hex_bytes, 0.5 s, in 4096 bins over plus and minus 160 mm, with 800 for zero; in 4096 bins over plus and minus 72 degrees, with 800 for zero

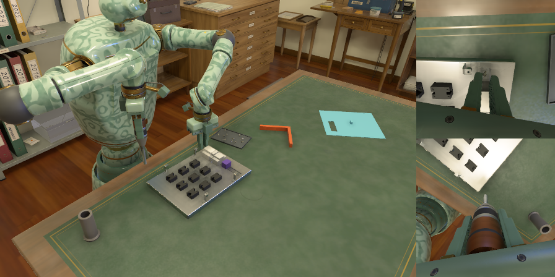R -208 526 809, 0 100 0, 14 -1 -99, 38. L -24 719 1005, 0 100 0, 84 0 54, 12. Base. Camera 775, 0 57 82, 100 1 0

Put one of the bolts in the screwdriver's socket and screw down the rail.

800800800800800800BF97FD7F988A800800800E3D800800800
